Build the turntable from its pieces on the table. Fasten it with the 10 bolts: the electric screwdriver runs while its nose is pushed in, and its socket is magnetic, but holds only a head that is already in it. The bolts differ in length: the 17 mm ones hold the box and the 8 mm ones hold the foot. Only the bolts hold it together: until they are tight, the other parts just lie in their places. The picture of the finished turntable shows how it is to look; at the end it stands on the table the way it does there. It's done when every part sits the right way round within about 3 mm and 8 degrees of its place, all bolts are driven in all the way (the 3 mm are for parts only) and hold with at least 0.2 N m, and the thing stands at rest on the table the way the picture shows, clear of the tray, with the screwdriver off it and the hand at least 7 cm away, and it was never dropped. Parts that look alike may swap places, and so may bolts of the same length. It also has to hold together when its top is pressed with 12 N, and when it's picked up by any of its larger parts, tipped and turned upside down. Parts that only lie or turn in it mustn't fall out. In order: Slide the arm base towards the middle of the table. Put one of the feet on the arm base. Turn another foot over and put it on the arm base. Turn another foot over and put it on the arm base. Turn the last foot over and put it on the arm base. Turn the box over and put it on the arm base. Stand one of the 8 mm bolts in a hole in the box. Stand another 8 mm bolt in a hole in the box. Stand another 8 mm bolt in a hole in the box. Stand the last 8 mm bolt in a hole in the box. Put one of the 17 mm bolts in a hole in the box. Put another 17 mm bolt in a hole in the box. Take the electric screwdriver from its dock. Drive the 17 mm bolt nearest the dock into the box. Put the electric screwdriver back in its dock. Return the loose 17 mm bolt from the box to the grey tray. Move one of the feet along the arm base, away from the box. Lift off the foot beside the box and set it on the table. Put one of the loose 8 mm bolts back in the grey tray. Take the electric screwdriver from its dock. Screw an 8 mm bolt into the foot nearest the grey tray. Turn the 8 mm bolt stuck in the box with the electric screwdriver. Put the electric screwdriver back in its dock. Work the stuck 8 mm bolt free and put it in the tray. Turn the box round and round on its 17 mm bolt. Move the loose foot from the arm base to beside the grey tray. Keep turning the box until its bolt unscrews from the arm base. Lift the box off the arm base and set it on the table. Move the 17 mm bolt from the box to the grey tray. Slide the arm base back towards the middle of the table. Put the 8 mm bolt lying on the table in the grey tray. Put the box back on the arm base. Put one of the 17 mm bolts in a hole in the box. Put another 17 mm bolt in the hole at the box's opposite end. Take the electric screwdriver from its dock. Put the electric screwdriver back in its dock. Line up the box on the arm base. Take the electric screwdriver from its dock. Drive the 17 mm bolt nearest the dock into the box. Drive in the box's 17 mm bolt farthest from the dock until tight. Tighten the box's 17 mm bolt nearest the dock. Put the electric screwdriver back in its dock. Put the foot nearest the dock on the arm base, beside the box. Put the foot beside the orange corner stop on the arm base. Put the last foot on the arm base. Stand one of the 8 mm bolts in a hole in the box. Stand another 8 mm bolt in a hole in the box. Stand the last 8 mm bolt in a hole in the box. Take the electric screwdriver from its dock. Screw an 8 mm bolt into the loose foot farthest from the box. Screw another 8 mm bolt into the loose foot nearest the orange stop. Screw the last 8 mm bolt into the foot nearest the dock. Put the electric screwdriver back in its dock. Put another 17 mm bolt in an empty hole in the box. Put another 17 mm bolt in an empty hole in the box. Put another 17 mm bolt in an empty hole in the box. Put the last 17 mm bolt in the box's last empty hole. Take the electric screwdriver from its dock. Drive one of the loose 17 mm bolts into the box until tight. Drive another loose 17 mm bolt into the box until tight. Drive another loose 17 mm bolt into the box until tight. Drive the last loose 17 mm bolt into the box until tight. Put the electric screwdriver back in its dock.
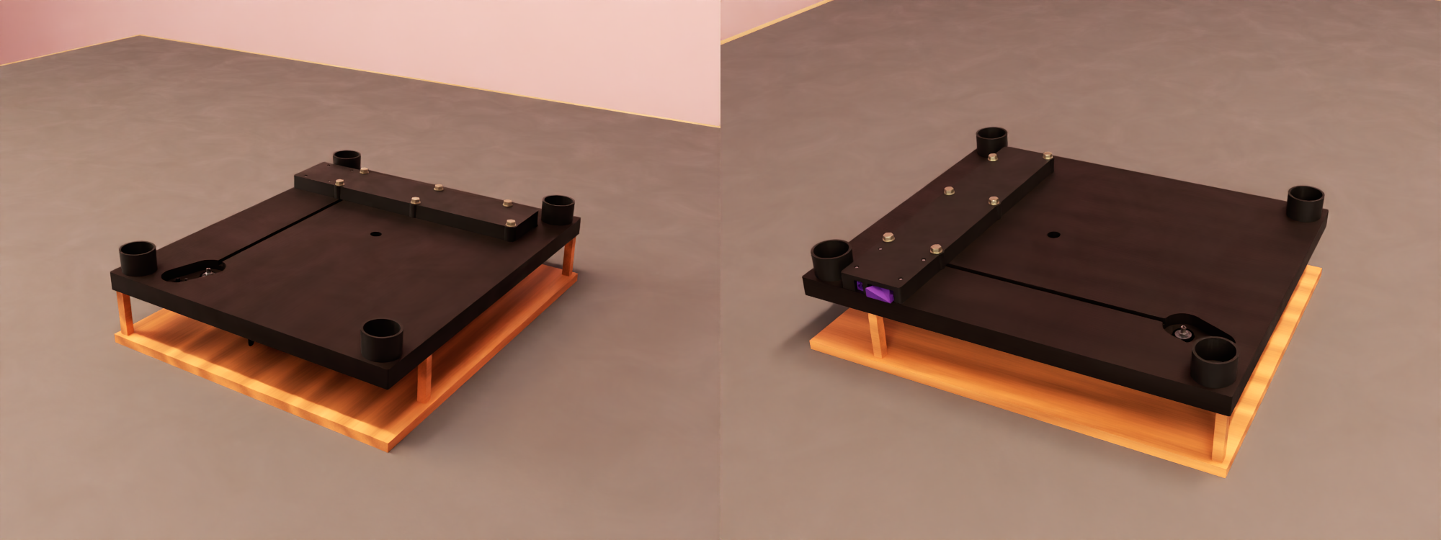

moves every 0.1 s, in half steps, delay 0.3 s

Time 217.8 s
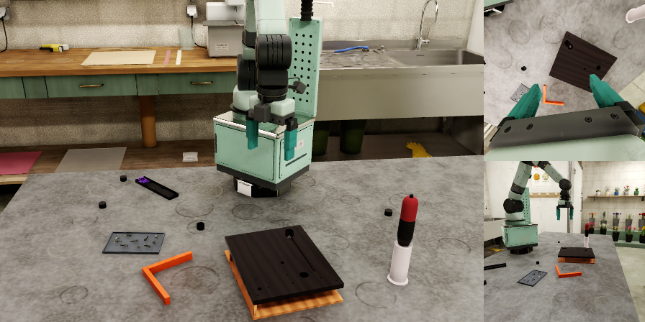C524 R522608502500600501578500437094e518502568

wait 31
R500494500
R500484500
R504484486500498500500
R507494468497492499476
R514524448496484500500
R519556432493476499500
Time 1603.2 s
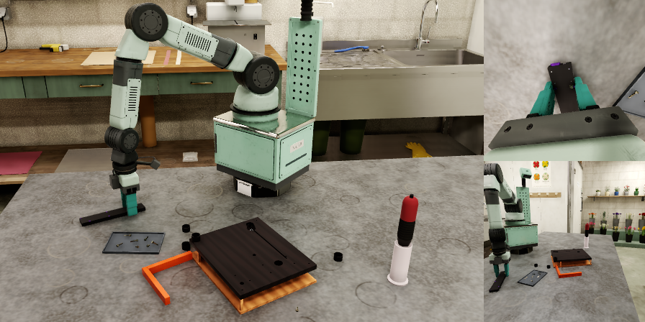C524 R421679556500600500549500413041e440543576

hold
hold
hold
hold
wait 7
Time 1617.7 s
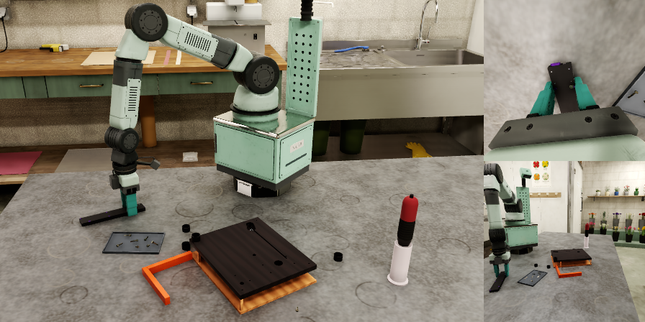C524 R421679556500600499549499413041e440544576

hold
hold
hold
hold
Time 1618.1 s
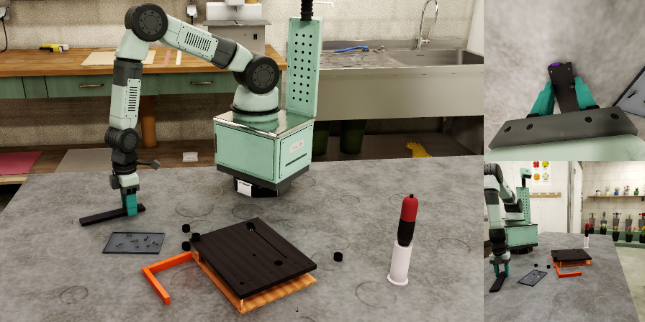C524 R421679556501600499549499413041e440544576

hold
hold
hold
hold
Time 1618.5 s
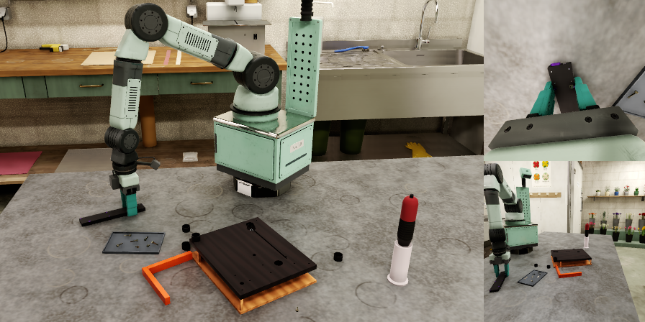C524 R420679556500600499549499413041e440544576

hold
hold
hold
hold
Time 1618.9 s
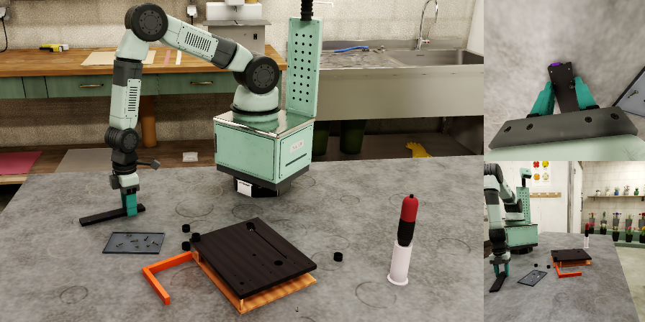C524 R420679556500600499549499413041e440544576

hold
hold
hold
hold
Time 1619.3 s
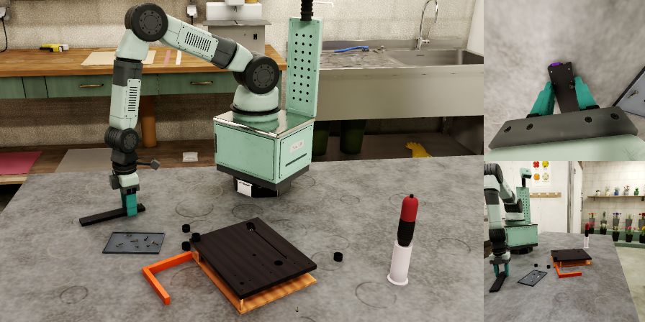C524 R420679556500600499549499413041e440544576

hold
hold
hold
hold
hold
